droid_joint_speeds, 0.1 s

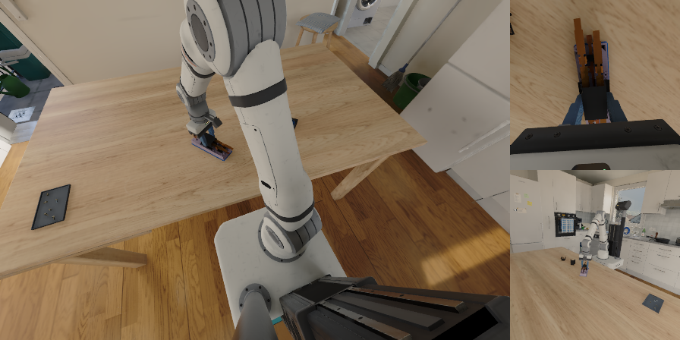R joints -18 22 115 -1 42 160, 505 138 815, 1 -1 -100, -61 79 -1, 37. Torso joints 360. Base. Camera -13 126 1375, 48 -18 -86, -35 -94 0

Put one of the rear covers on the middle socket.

[0.00, 0.00, 0.00, 0.00, 0.00, 0.00, 0.72, 0.000, 0.000, 0.000, 0.00]
